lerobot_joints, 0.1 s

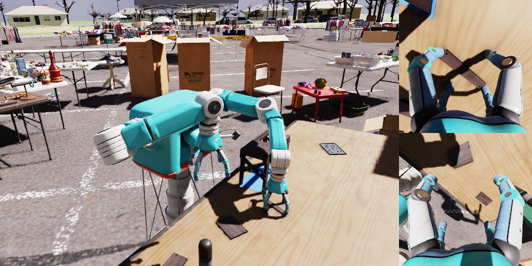R joints 92 79 -57 116 -66 104 -28, 384 -288 279, -1 0 -100, 0 -100 0, 124, tips 0 -69 123, 69 0 123, 0 69 123, -69 0 123. L joints 98 14 -101 60 -72 67 130, 517 -3 13, 0 0 -100, 37 93 0, 84, tips 0 52 124, 57 0 123, 0 -45 123, -56 0 124. Torso joints 350. Base. Camera 825 -938 722, -55 75 -38, 81 58 -2
{"right_j1.pos": 92.3, "right_j2.pos": 78.6, "right_j3.pos": -57.0, "right_j4.pos": 115.7, "right_j5.pos": -66.4, "right_j6.pos": 103.7, "right_j7.pos": -27.8, "right_grip.pos": 98, "right_thumb_x.pos": 0.0, "right_thumb_y.pos": -68.7, "right_thumb_z.pos": 123.1, "right_index_x.pos": 68.6, "right_index_y.pos": 0.0, "right_index_z.pos": 122.9, "right_middle_x.pos": 0.0, "right_middle_y.pos": 68.6, "right_middle_z.pos": 123.0, "right_ring_x.pos": -68.6, "right_ring_y.pos": 0.0, "right_ring_z.pos": 122.9, "left_j1.pos": 98.3, "left_j2.pos": 14.0, "left_j3.pos": -101.2, "left_j4.pos": 60.3, "left_j5.pos": -71.8, "left_j6.pos": 67.2, "left_j7.pos": 129.6, "left_grip.pos": 66, "left_thumb_x.pos": 0.0, "left_thumb_y.pos": 52.1, "left_thumb_z.pos": 123.8, "left_index_x.pos": 56.9, "left_index_y.pos": 0.0, "left_index_z.pos": 123.3, "left_middle_x.pos": 0.0, "left_middle_y.pos": -45.0, "left_middle_z.pos": 123.2, "left_ring_x.pos": -56.0, "left_ring_y.pos": 0.0, "left_ring_z.pos": 123.6, "t1.pos": 349.5, "forward.pos": 0.0, "left.pos": 0.0, "turn_left.pos": 0.0}

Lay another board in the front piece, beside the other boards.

{"right_j1.pos": 92.3, "right_j2.pos": 78.6, "right_j3.pos": -57.0, "right_j4.pos": 115.7, "right_j5.pos": -66.5, "right_j6.pos": 103.7, "right_j7.pos": -27.8, "right_grip.pos": 98, "right_thumb_x.pos": 0.0, "right_thumb_y.pos": -68.6, "right_thumb_z.pos": 123.1, "right_index_x.pos": 68.6, "right_index_y.pos": 0.0, "right_index_z.pos": 123.0, "right_middle_x.pos": 0.0, "right_middle_y.pos": 68.5, "right_middle_z.pos": 123.1, "right_ring_x.pos": -68.6, "right_ring_y.pos": 0.0, "right_ring_z.pos": 123.0, "left_j1.pos": 98.2, "left_j2.pos": 13.9, "left_j3.pos": -101.2, "left_j4.pos": 60.3, "left_j5.pos": -71.9, "left_j6.pos": 67.2, "left_j7.pos": 129.5, "left_grip.pos": 51, "left_thumb_x.pos": 0.0, "left_thumb_y.pos": 45.8, "left_thumb_z.pos": 123.7, "left_index_x.pos": 37.2, "left_index_y.pos": 0.0, "left_index_z.pos": 123.3, "left_middle_x.pos": 0.0, "left_middle_y.pos": -31.8, "left_middle_z.pos": 121.2, "left_ring_x.pos": -36.4, "left_ring_y.pos": 0.0, "left_ring_z.pos": 122.5, "t1.pos": 349.5, "forward.pos": 0.1, "left.pos": 0.0, "turn_left.pos": 0.0}
